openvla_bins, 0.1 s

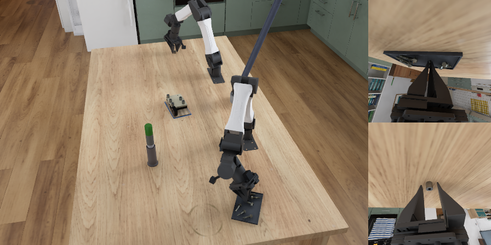R -62 -483 2390, -20 58 79, -78 40 -48, 34. L 232 292 1341, 53 84 13, 63 -49 61, 4. Camera 1064, -4 -80 -60

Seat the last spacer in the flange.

128 128 128 128 128 128 70 128 128 128 128 128 128 0
